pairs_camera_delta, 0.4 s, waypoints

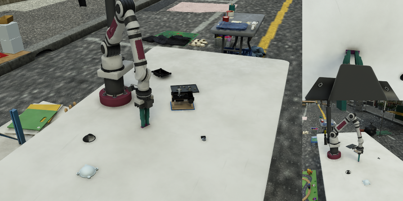R -28 104 1417, 3 88 48, -75 34 -57, 13. Camera 1535, -4 -88 -47

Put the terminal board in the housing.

position x=+32 y=-43 z=-8 rotation rx=+0.4 ry=-6.9 rz=-2.7 grip=-13
